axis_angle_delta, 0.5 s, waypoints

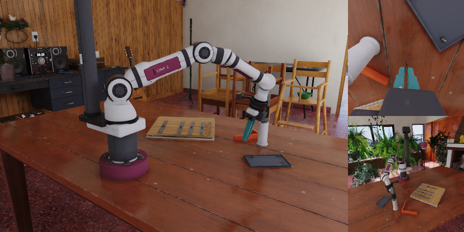R 431 -260 49, 2 28 -96, -100 7 0, 6. Camera -596 -710 457, 75 60 -28, 63 -78 -1

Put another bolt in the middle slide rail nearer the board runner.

position: 4.1 14.5 0.7; rotation: 0.70 -0.21 -0.68 32.1; gripper: 0.0
